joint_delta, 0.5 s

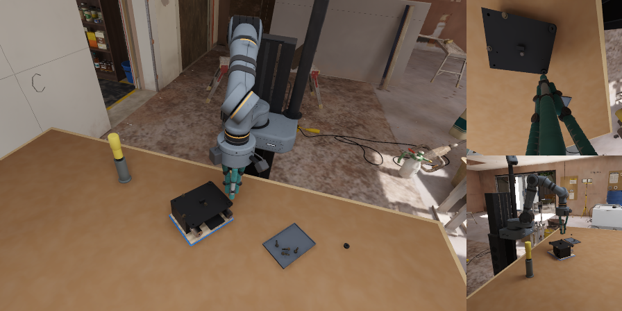R joints 14 -27 7 116 -18 67 68, 490 27 145, 0 1 -100, -96 -28 0, 16. Torso joints 640. Base. Camera 998 124 704, -76 -16 -63, -26 96 8

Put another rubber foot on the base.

R600582563425490514424498 B500500500
